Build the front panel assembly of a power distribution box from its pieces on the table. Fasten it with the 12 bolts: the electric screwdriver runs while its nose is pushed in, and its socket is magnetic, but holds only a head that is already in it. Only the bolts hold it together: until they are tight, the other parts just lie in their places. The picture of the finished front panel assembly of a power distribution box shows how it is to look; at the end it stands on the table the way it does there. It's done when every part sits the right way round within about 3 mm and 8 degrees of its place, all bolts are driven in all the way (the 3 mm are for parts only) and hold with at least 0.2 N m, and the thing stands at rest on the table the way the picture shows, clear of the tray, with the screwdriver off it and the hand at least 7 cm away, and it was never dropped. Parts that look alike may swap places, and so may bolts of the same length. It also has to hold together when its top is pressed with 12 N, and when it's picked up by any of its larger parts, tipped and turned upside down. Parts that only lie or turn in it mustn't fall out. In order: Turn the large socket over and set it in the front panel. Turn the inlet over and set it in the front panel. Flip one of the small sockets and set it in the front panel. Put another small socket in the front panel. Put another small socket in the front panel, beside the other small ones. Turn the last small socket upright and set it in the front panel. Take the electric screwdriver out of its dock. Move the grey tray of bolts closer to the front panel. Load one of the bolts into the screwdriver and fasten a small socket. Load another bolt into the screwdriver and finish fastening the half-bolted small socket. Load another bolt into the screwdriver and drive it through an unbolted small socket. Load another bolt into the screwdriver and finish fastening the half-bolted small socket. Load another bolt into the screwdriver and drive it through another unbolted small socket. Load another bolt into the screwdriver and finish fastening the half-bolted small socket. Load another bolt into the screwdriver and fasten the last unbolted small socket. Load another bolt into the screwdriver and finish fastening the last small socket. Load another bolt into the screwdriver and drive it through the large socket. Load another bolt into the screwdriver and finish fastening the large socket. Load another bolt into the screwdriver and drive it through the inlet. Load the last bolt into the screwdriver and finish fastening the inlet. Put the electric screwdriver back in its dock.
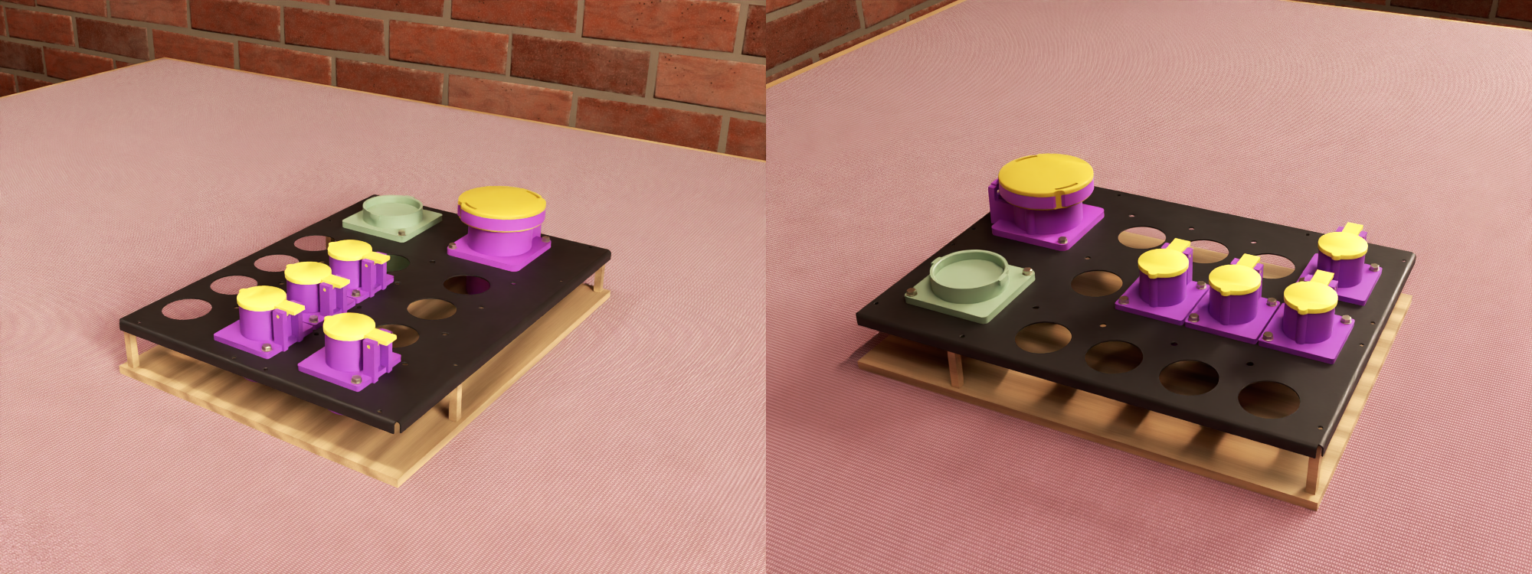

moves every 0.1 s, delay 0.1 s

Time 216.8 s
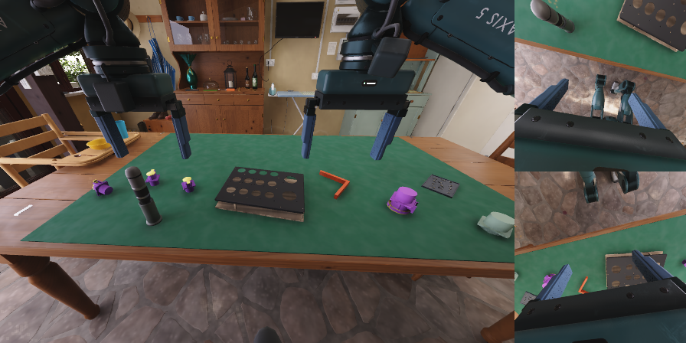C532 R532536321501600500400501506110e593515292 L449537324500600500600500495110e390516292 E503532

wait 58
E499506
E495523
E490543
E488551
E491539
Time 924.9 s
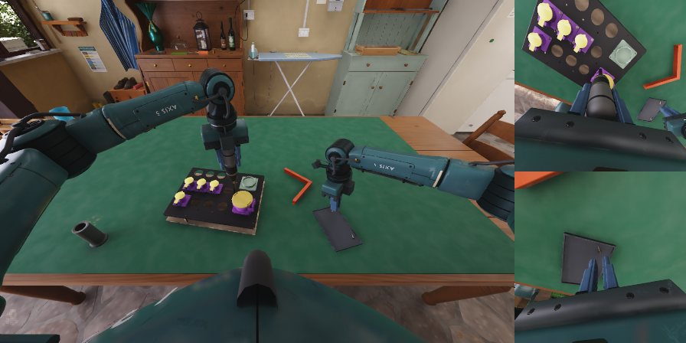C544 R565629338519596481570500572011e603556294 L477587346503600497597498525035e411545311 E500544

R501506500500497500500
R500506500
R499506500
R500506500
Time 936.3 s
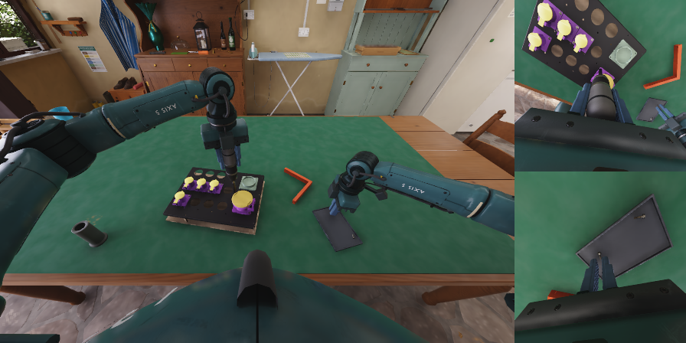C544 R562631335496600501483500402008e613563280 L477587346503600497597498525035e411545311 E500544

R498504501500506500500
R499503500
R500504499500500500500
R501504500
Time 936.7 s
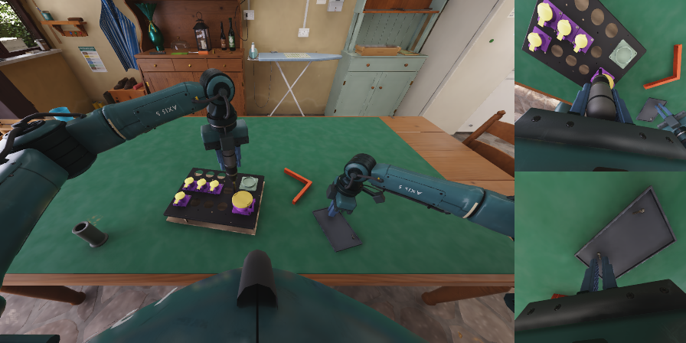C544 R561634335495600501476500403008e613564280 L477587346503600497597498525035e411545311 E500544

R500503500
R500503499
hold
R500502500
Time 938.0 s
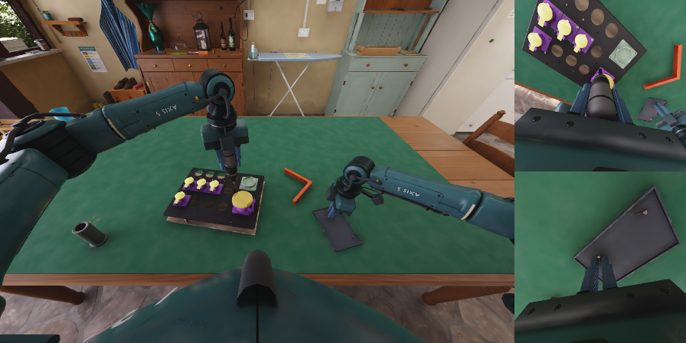C544 R561636335495600501476500403008e613565280 L477587346503600497597498525035e411545311 E500544

R500500500500500500492
hold
hold
hold
hold
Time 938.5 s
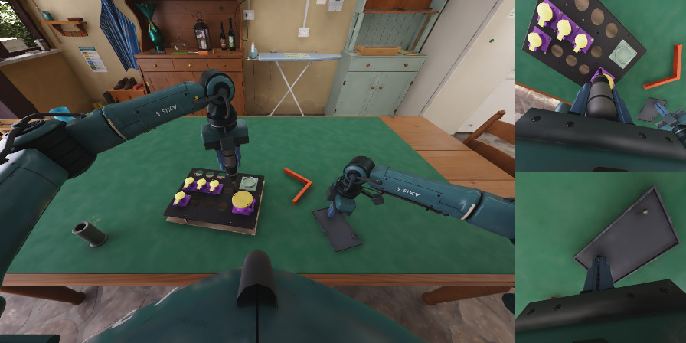C544 R561636335495600501476500403002e613565280 L477587346503600497597498525035e411545311 E500544

hold
hold
hold
hold
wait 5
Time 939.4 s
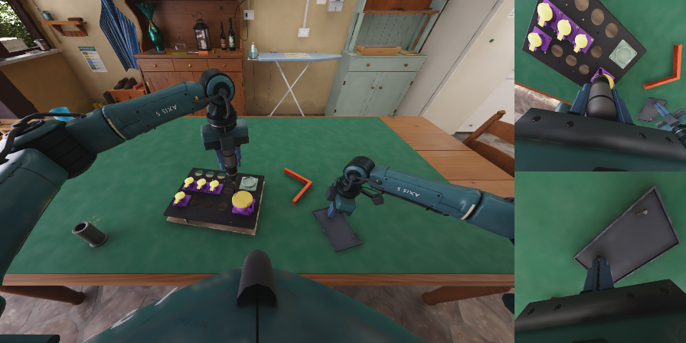C544 R561636335495600501476500403002e613565280 L477587346503600497597498525035e411545311 E500544

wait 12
L501500500
L502502499
L502503499
L501502499
L501501500
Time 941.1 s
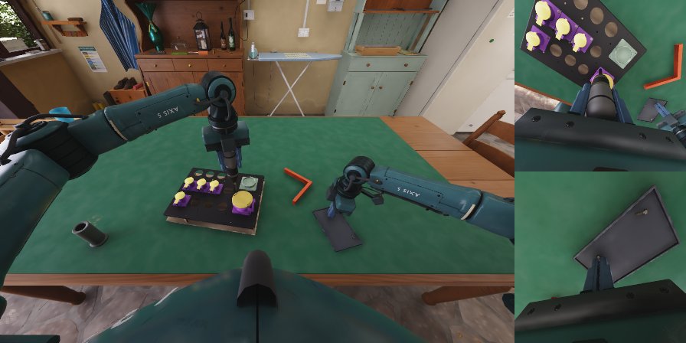C544 R561636335495600501476500403002e613565280 L477589346503600497597498525035e412545311 E500544

L500501500
L500501500
L500501500
L500501500
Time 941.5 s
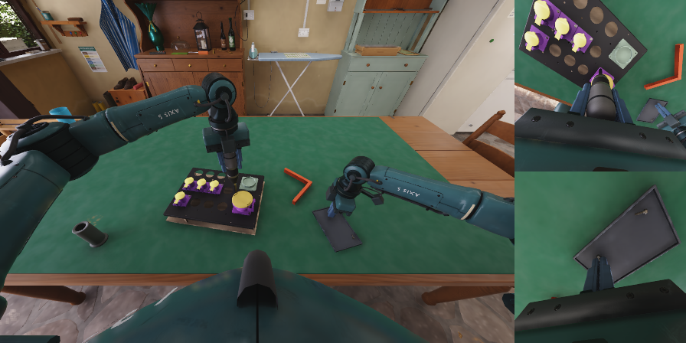C544 R561636335495600501476500403002e613565280 L477589346503600497597498525035e412546311 E500544

L500501499
L500499500
L500499500
hold
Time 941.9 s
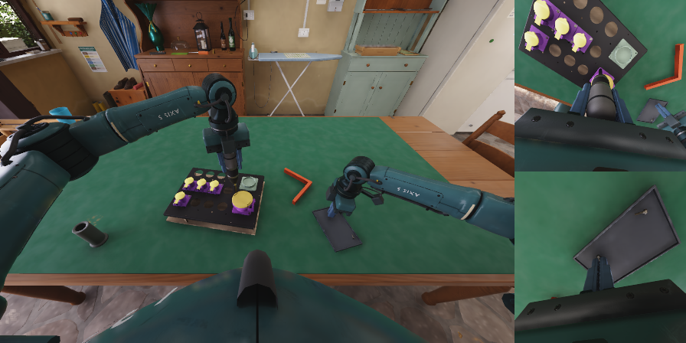C544 R561636335495600501476500403002e613565280 L477589346503600497597498525035e412546311 E500544

hold
hold
hold
hold
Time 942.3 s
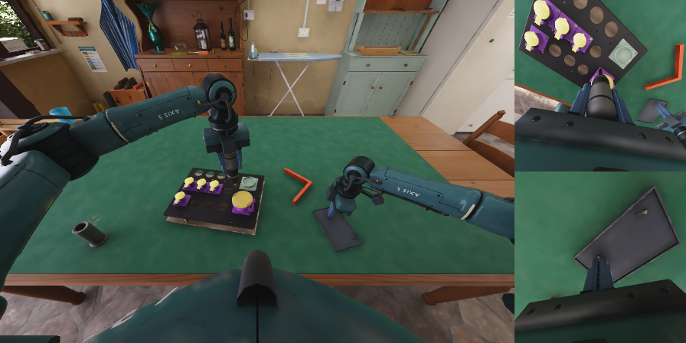C544 R561636335495600501476500403002e613565280 L477589346503600497597498525035e412546311 E500544

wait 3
L501500499
L502500499
L501500500
L500499501
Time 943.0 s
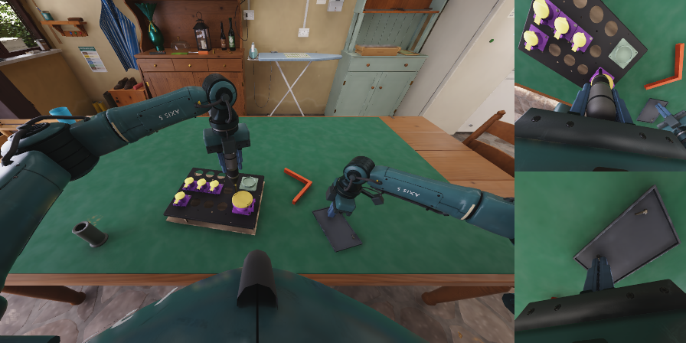C544 R561636335495600501476500403002e613565280 L478590346503600497597498525035e412546311 E500544

L499499500
L499499499
hold
L500500500
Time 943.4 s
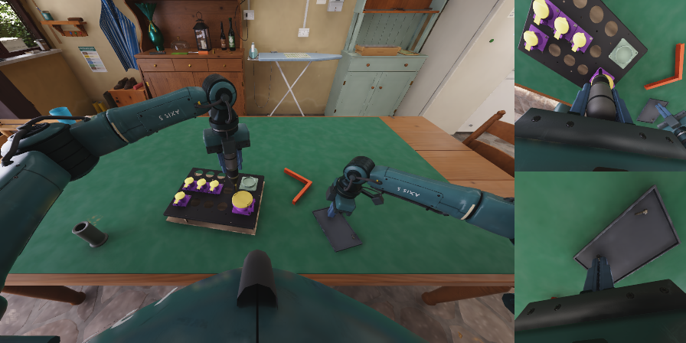C544 R561636335495600501476500403002e613565280 L478590346503600497597498525035e412546311 E500544

hold
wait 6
L500499500
L500500500
L500501500
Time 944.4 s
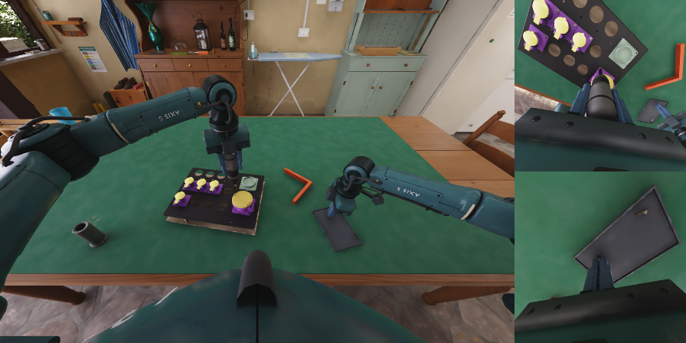C544 R561636335495600501476500403002e613565280 L478590346503600497597498525035e412546311 E500544

L500502500
hold
L500501499
L499501499
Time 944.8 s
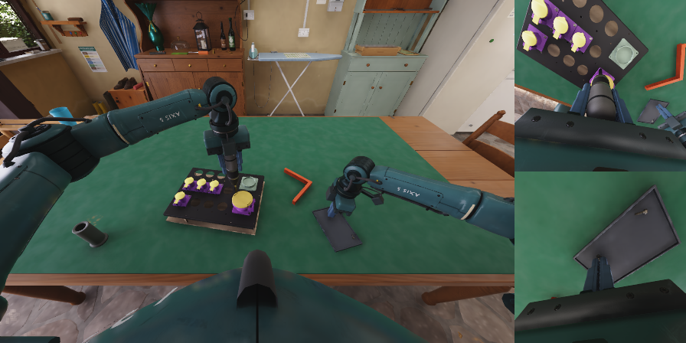C544 R561636335495600501476500403002e613565280 L478591346503600497597498525035e412547311 E500544

L499502500
L500499500
hold
hold
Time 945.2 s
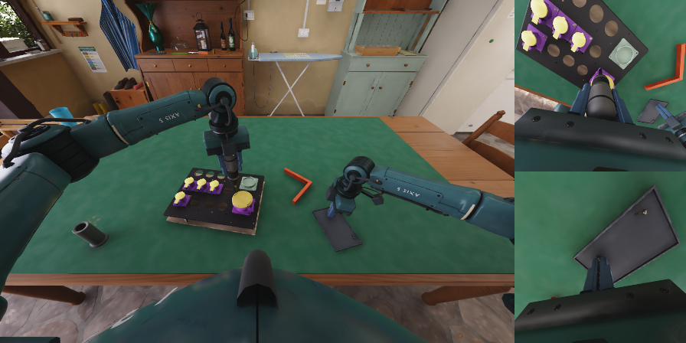C544 R561636335495600501476500403002e613565280 L478591346503600497597498525035e412547310 E500544

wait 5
L500501500
L500503500
L500505500
L500506500
L500506500
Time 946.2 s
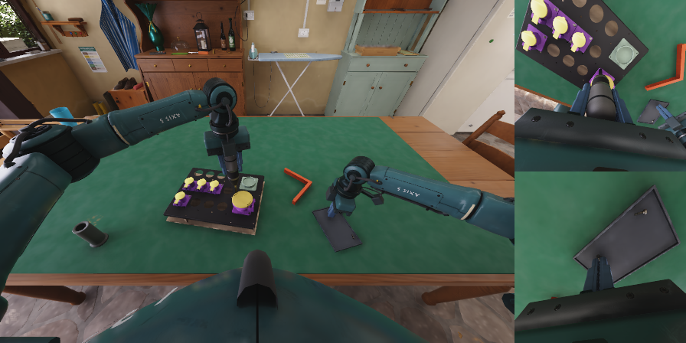C544 R561636335495600501476500403002e613565281 L478592346503600497597498525035e412547311 E500544

hold
hold
hold
hold
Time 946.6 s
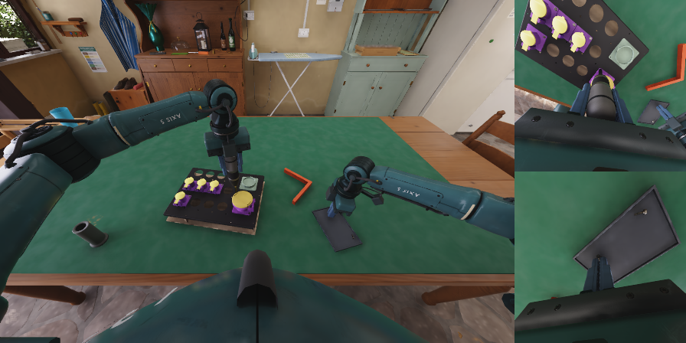C544 R561636335495600501476500403002e613565281 L478592346503600497597498525035e412547311 E500544

hold
L499505500
hold
hold
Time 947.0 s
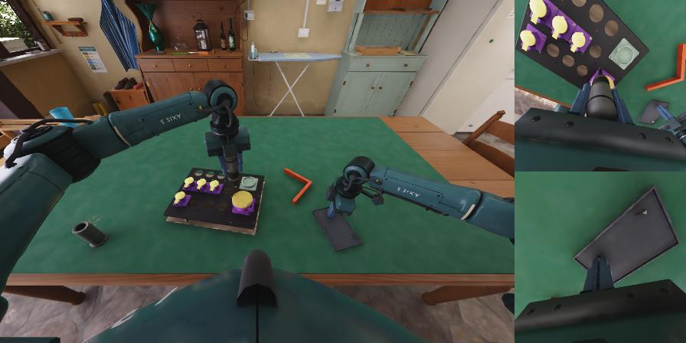C544 R561636335495600501476500403002e613565281 L478592346503600497597498525035e411547311 E500544

hold
hold
L499505500
hold
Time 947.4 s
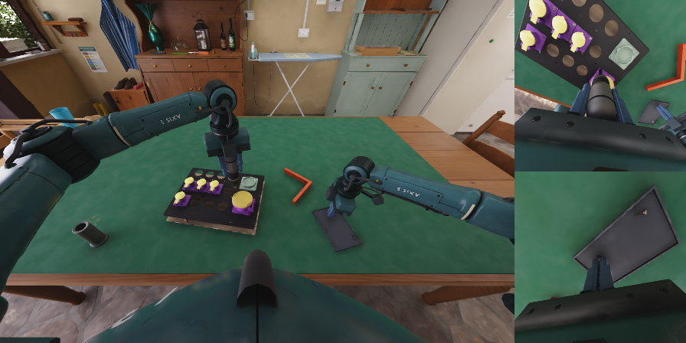C544 R561636335495600501476500403002e613565281 L478592346503600497597498525035e411547311 E500544

hold
hold
L499505500
hold
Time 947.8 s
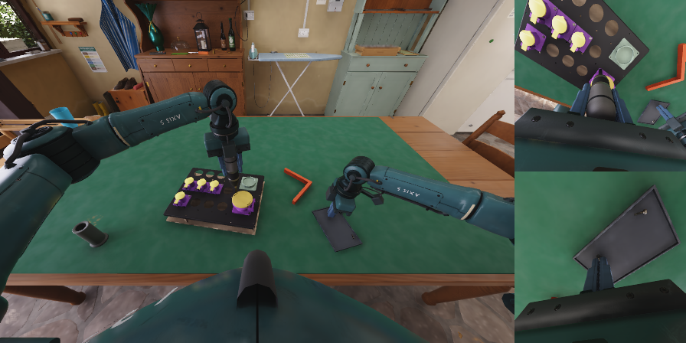C544 R561636335495600501476500403002e613565281 L478593346503600497597498525035e411548311 E500544

L500505500
hold
L500505500
hold
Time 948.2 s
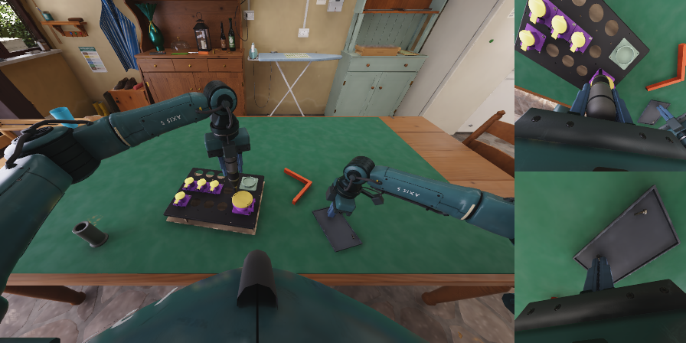C544 R561636335495600501476500403002e613565281 L478593346503600497597498525035e412548311 E500544

hold
L500505499
hold
hold
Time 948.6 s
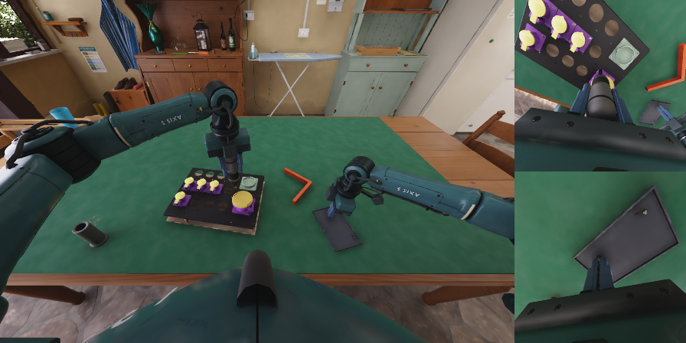C544 R561636335495600501476500403002e613565281 L478593346503600497597498525035e412548311 E500544

L499505500
hold
hold
hold
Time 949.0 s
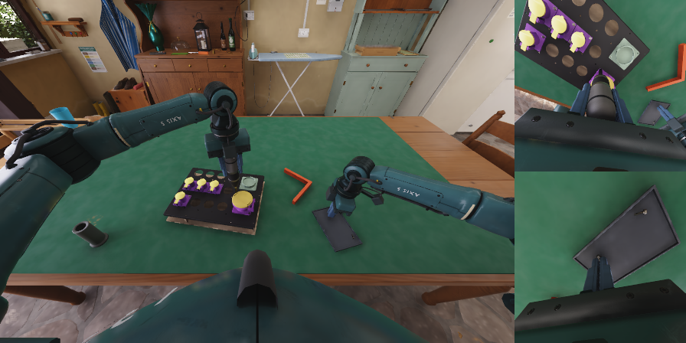C544 R561636335495600501476500403002e613565281 L478593346503600497597498525035e411548311 E500544

hold
L500505500
hold
hold
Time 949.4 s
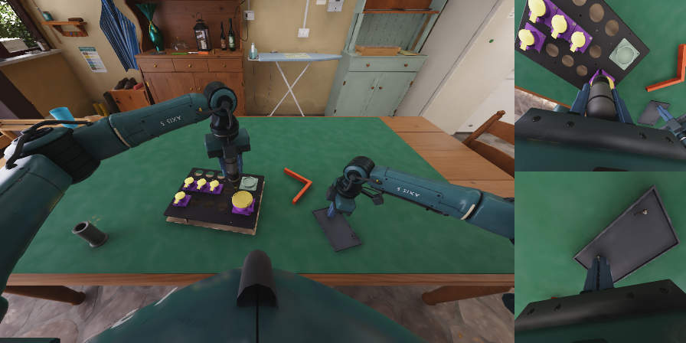C544 R561636335495600501476500403002e613565281 L478593346503600497597498526035e412548311 E500544

L499504500
hold
hold
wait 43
R500498500 L499503500
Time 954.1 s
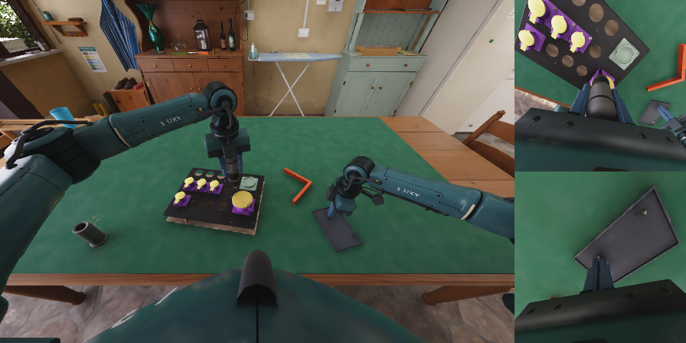C544 R561636335495600501476500403002e613565281 L478593346503600497597498525035e411548311 E500544

R500495500500499500500 L499501500
R499493500500497501500 L499497501
R498493499500493502500 L499493501
R497492498500489502500 L498485501
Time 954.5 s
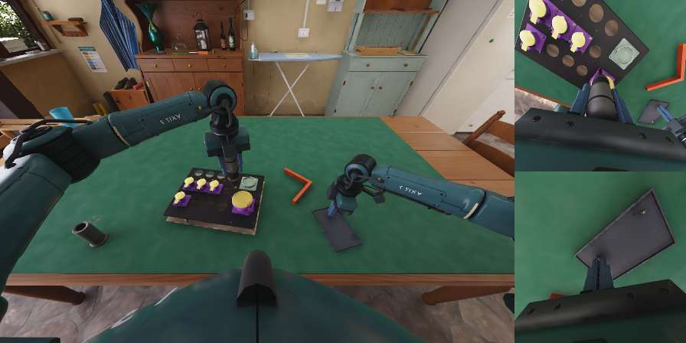C544 R561633335494600501481499402002e613564280 L478592346503600497597498525035e411547310 E500544

R496491496500484503500 L498475500
R496493495501479504500 L502471497501501499500
R495496495502475506500 L508473494501501498500
R494497495502473506500 L516477488502502496500
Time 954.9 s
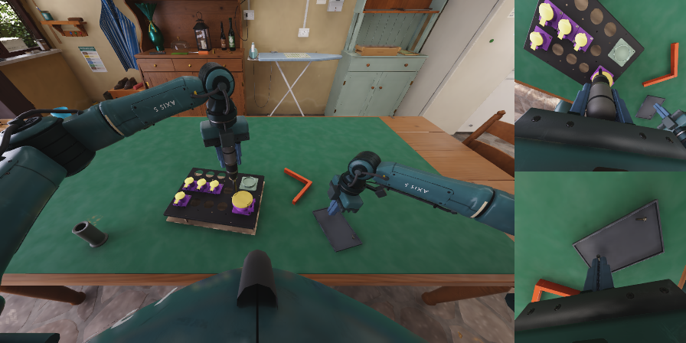C544 R559630333488599499510501401002e615562279 L478582345504600498597496525035e412542311 E500544

R493497495502473506500 L523482481502503494500
R493497495503473506500 L531489474503504492500
R494497495504472507500 L537494468504505490500
R494497495504472507500 L541497464505506489500
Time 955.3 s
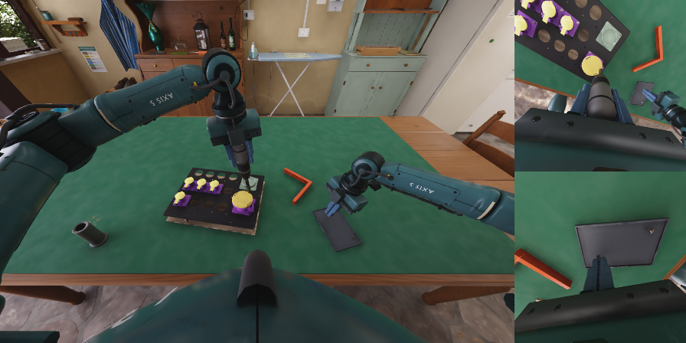C544 R556629331480598497548507413002e616562277 L491577334515599502597485519035e414542311 E500544

R494497495505473507500 L542499464505506488500
R494497495506473507500 L543501465505506489500
R494497495506473507500 L542502467505506490500
R494497495506473507500 L537504472505505491500
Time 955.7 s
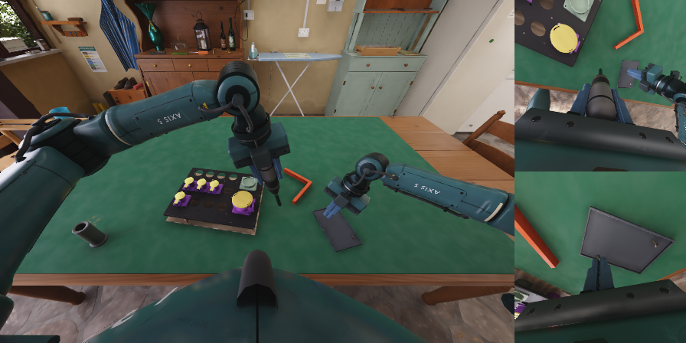C544 R554628329471596494577520439002e616562276 L509577320531595508595468508035e419546313 E500544

R494498495507473507500 L530507478504504492500
R493498495508474507500 L522508486503502494500
R493497494508474508500 L516507491502502497500
R494496494509474508500e503497497 L510506496
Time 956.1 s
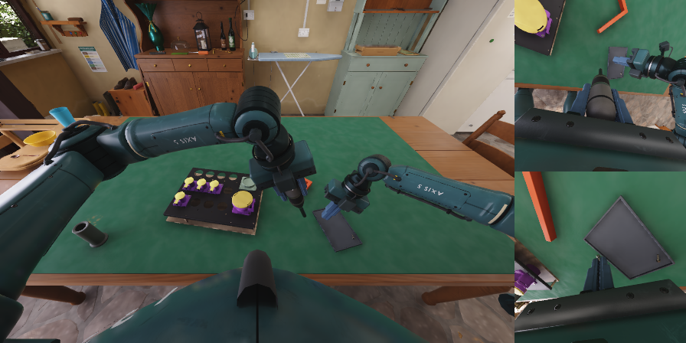C544 R551627327464593492591533475002e617563274 L519580313539591511592460503035e425549314 E500544

R494497495509474508500 L505504499500500499500
R494497495510474508500 L501502500
R494497495510474509500 L500500500
R494496495511475509500
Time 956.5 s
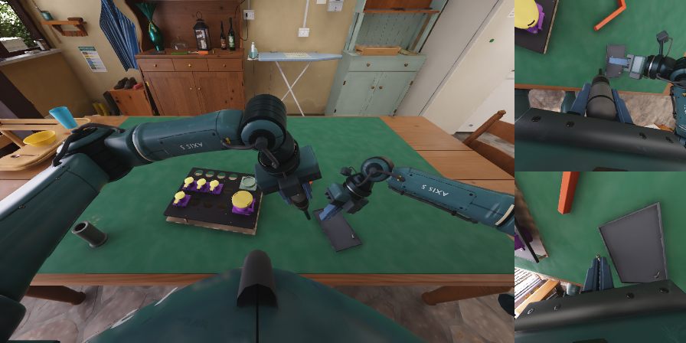C544 R549625325456589489588545516002e618562273 L520582312540591510591460503035e426550314 E500544

R494497496512476509500
R493497495512476509500
R493497495512475509500
R494497495513475509500
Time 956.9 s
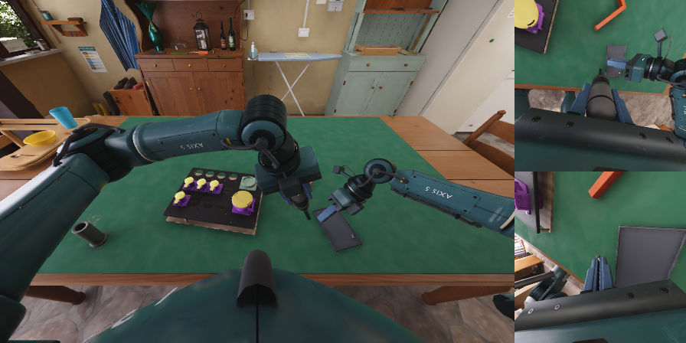C544 R546624323449585488569549553002e619563272 L520582312540591510591460503035e426550314 E500544

R494497496513476509500
R494496495514477509500
R493496495515477510500
R493497494515478510500
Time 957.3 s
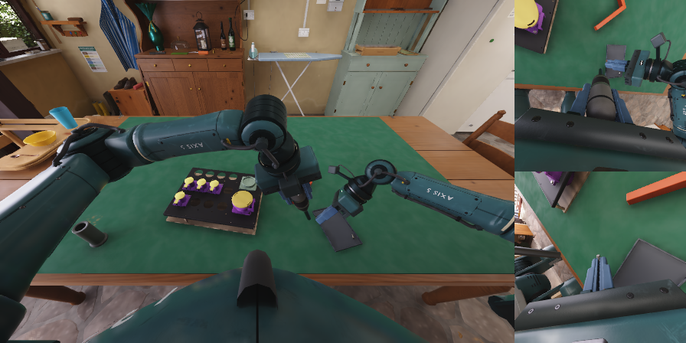C544 R543622322442580486539543581002e619564270 L520582312540591510591460503035e426550314 E500544

R494497495515478510500
R494497495516478510500
R495497495516479510500
R495496495516480510500
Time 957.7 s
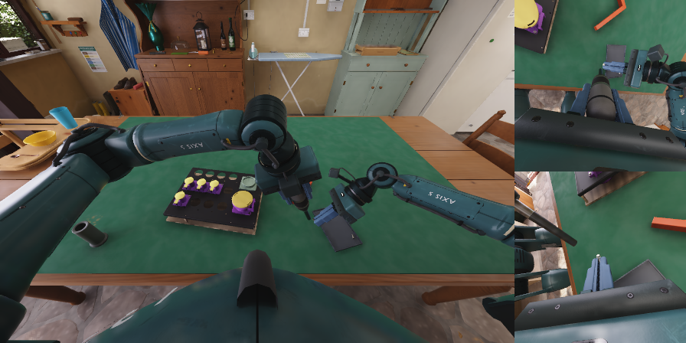C544 R540621320436575484506526596002e619566268 L520582312540591510591460503035e426550314 E500544

R495497495515481510500
R495497496513483509500
R496498496511487507500
R497498498508491504500
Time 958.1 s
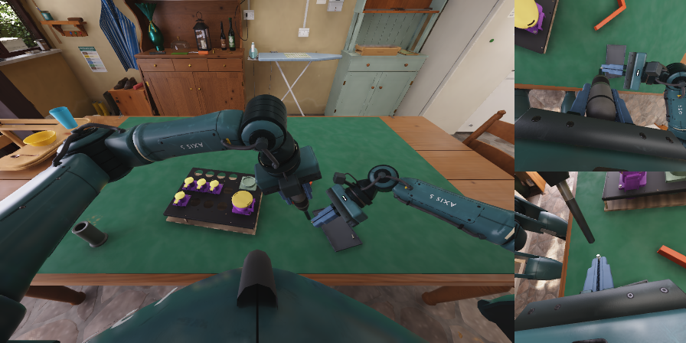C544 R538620318431570482480506598002e619568267 L520582312540591510591460503035e426550314 E500544

R498499499505495503500
hold
R500500499501499500500
hold
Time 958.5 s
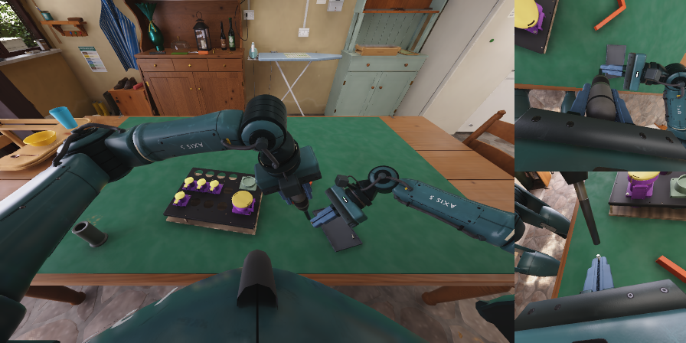C544 R538619318430569482475500597002e619568267 L520582313540591510592460503035e426550314 E500544

R500500500
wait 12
L501500500
L504503499
L507506498501500501500
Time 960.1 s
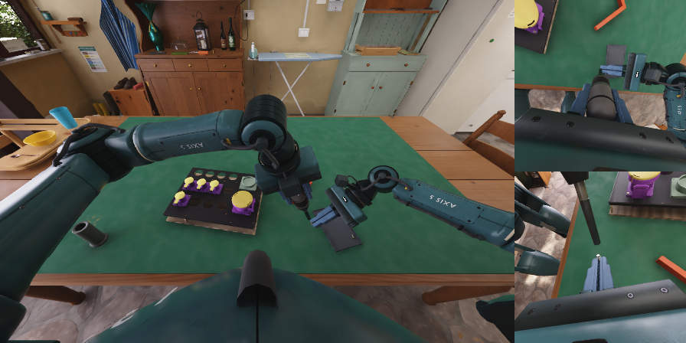C544 R538619318430569482475500597002e619568267 L521582313540591511591460503035e427550314 E500544

L507508498
L506507499
L504505500
R500499500 L502503500
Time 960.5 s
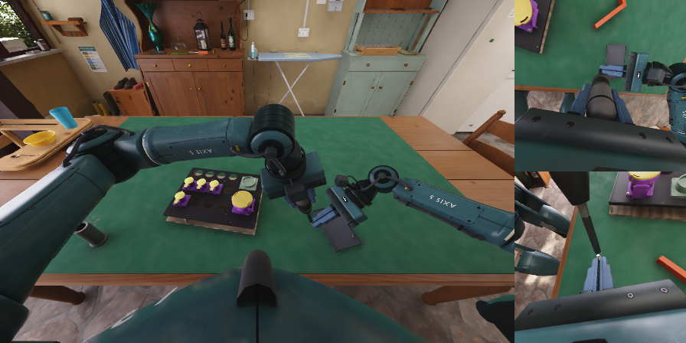C544 R538619318430569482475500597002e619568267 L523585312539591511592461502035e429551314 E500544

L501502500
hold
L500500500
L499500500
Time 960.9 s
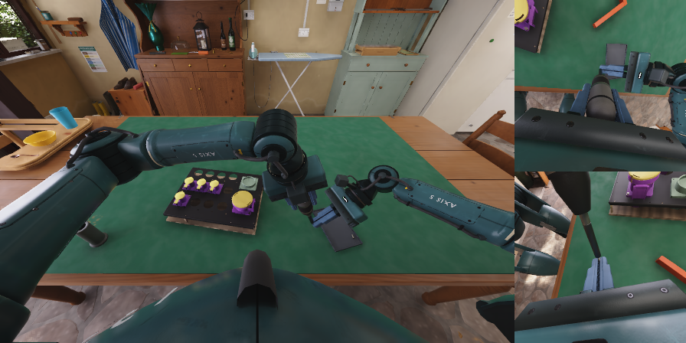C544 R538619318430569482475500597002e619568267 L524586312539591511592461502035e429552314 E500544

L499501499
L498501499
hold
L498500500
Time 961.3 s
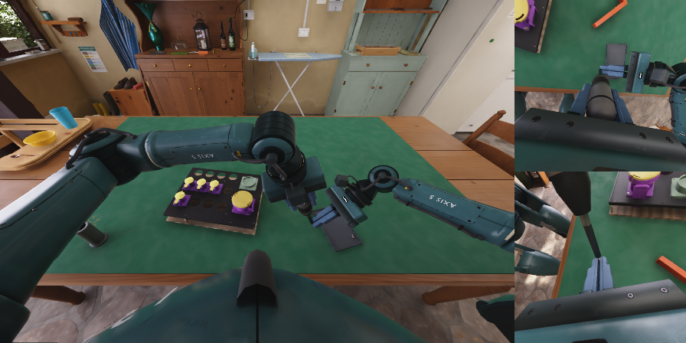C544 R538619318430569482475500597002e619568267 L523587312540591511592460502035e429552314 E500544

L500500500
L500500500499498499500
L498500499496491497500
L496501499494485494500
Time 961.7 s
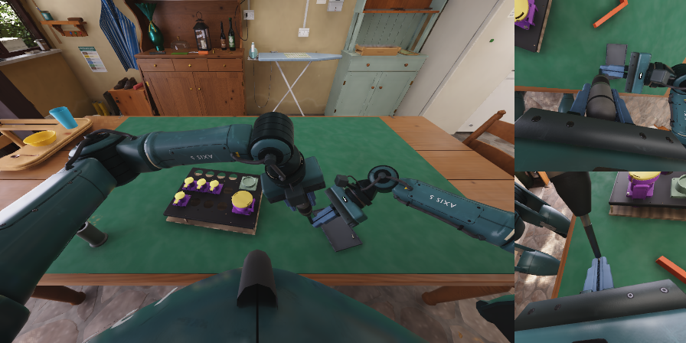C544 R538619318430569482475500597001e619568267 L523587312541591512590458508035e427553314 E500544

L496501499493483493500
L496501499493483494500
L496501499492483494500
L496501499492484494500
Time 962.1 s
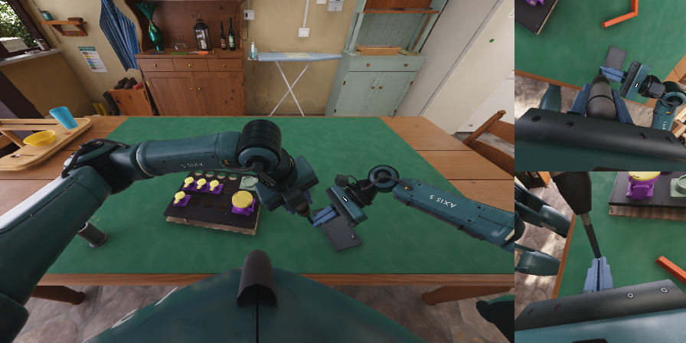C544 R538619318430569482475500597002e619568267 L522588311547587513581452534035e423558312 E500544

L498500499491484496500
L500499500491484498500
L501499500491484498500
L501500500491483498500
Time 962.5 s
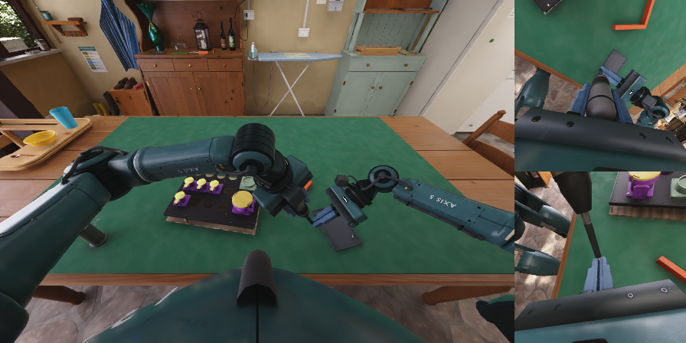C544 R538619318430569482475500597001e619568267 L521588312548587513569453555035e422560311 E500544

L500500500491484498500
L500499500491484498500
L500499500491484497500
L500499500491483498500
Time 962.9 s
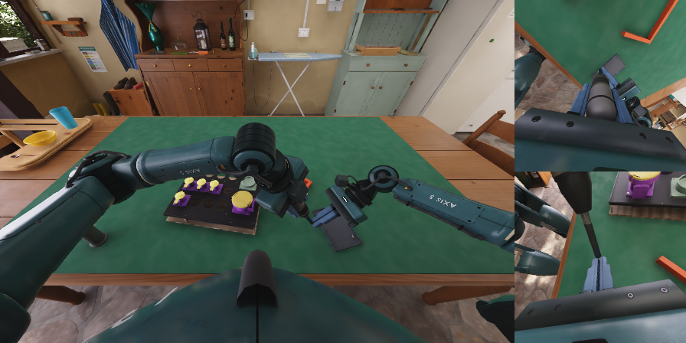C544 R538619318430569482475500597001e619568267 L522588312548587513549461578035e423563311 E500544

L501500500491484498500
L501500500492486498500
L500500500
hold
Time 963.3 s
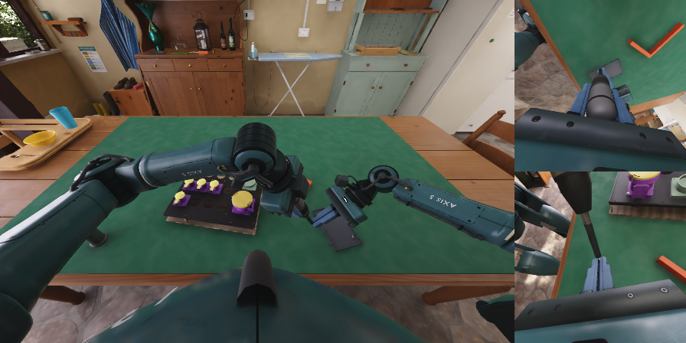C544 R538619318430569482475500597002e619568267 L522588312548587513532469589035e424565310 E500544

hold
L500500500500500500500
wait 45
R500500500500500501514
R500500500500500501507
